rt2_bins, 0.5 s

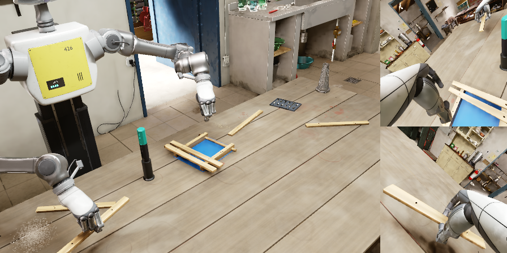R 704 -189 103, 3 0 -100, 97 23 3, 9, tips 17 33 122, 18 68 123, 7 48 68, -11 47 60. L 541 399 202, 1 0 -100, -91 42 -1, 22, tips 15 -24 122, 17 -77 124, 7 -47 81, -11 -43 71. Base. Camera 1514 -358 876, -71 50 -50, 61 79 -7

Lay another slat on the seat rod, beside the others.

0 128 127 128 128 128 128 255 128 128 128 128 128 128 128 128 128 128 128 128 128 127 129 129 128 128 200 128 128 128 128 128 128 128 128 128 128 128 128 115 172 128
